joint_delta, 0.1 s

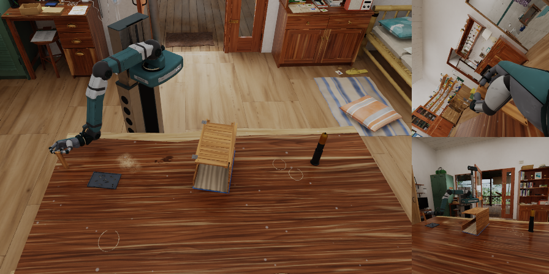R joints 92 80 82 -79 96, 64 -718 137, 57 -81 17, -82 -58 0, 12, tips 17 27 107, 18 64 108, 6 45 63. Torso joints 666. Base. Camera 1282 -1171 1282, -42 59 -69, 81 59 1

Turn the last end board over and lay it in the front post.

R500500500500500488t500504497i502490495m500500500 B500500500
